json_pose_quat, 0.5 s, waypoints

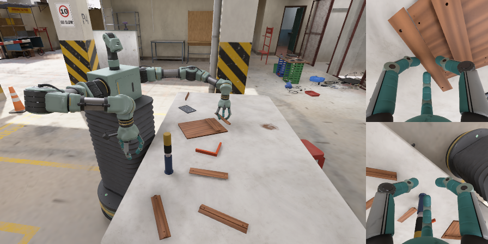R 415 -341 170, 0 0 -100, -45 89 0, 39, tips 0 -28 146, 24 14 147, -24 14 146. L 618 420 67, 1 3 -100, -68 -73 -2, 34, tips 0 28 147, 20 -13 146, -20 -12 146. Base. Camera 958 -850 702, -42 78 -47, 88 47 0
{"right": {"position": [0.415, -0.341, 0.170], "rotation": [0.001, 0.234, -0.972, 0.001], "gripper": 0.039, "thumb": [0.000, -0.028, 0.146], "index": [0.024, 0.014, 0.147], "middle": [-0.024, 0.014, 0.146]}, "left": {"position": [0.618, 0.420, 0.067], "rotation": [0.014, -0.931, 0.365, 0.003], "gripper": 0.034, "thumb": [0.000, 0.028, 0.147], "index": [0.020, -0.013, 0.146], "middle": [-0.020, -0.012, 0.146]}, "base": [0.000, 0.000, 0.000]}

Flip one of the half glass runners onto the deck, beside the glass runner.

{"right": {"position": [0.414, -0.341, 0.170], "rotation": [0.000, 0.234, -0.972, 0.000], "gripper": 0.040, "thumb": [0.000, -0.027, 0.147]}, "left": {"position": [0.623, 0.429, 0.052], "rotation": [0.017, -0.928, 0.373, 0.000], "gripper": 0.019, "thumb": [0.000, 0.019, 0.144], "index": [0.019, -0.007, 0.145], "middle": [-0.019, -0.007, 0.145]}}
